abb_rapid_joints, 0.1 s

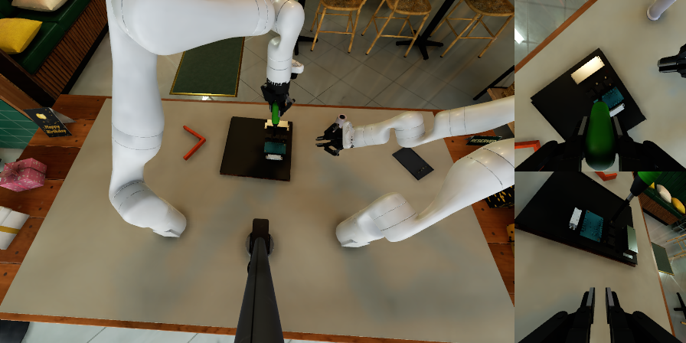R joints -60 56 -59 139 -29 -4 151, 414 -238 87, 33 60 -73, 89 5 44, 15. L joints 40 34 -3 75 1 69 -5, 458 -38 220, 1 -4 -100, -62 -79 2, 32. Camera -97 3 805, 45 2 -89, 5 -100 0
T_ROB_R: MoveAbsJ [-60.4,55.5,-58.8,138.6,-28.9,-3.9,151.0], vmax, fine, tool0;
T_ROB_R: g_MoveTo 15.0;
T_ROB_L: MoveAbsJ [40.2,34.4,-3.2,75.2,0.7,68.8,-4.6], vmax, fine, tool0;
T_ROB_L: g_MoveTo 31.6;

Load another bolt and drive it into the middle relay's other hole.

T_ROB_R: MoveAbsJ [-66.3,51.7,-54.7,136.4,-22.9,4.0,155.0], vmax, fine, tool0;
T_ROB_L: MoveAbsJ [42.0,35.8,-2.7,73.4,1.6,69.6,-6.3], vmax, fine, tool0;
T_ROB_L: g_MoveTo 21.7;
